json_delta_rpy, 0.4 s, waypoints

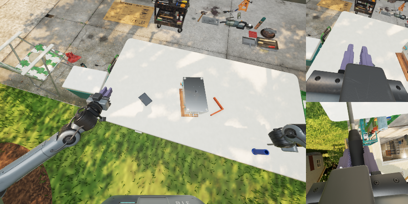R 235 -764 1076, -9 -82 -56, 99 -11 0, 30. L 506 247 1187, 89 -16 -42, -18 -98 0, 18. Base. Head 0 69. Camera 216 0 1758, 36 0 -93, 0 -100 0

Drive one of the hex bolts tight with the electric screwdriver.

{"right": {"position": {"x": 120.3, "y": 83.0, "z": 51.4}, "rotation": {"roll": 1.7, "pitch": -0.9, "yaw": 23.3}, "grip": 0.00}, "left": {"position": {"x": -0.2, "y": -0.1, "z": -0.1}, "rotation": {"roll": 0.0, "pitch": 0.1, "yaw": 0.0}}, "base": {"forward": -0.1, "left": 0.0, "turn_left": 0.0}, "head": {"pan": -0.1, "tilt": 0.0}}
